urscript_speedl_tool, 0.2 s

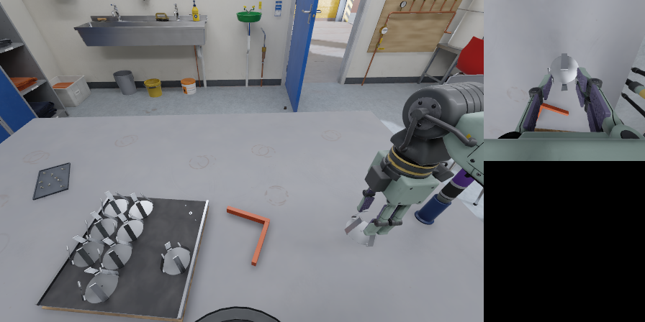R 271 384 252, 1 100 0, 6 0 -100, 43. Base. Camera 549, 0 67 74, 100 0 0

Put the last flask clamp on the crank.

speedl(in_tool([-0.230, -0.079, -0.001, -0.02, 0.00, -0.37]), a=5)
rq_move(176)
set_base([0.000, 0.000, 0.00])
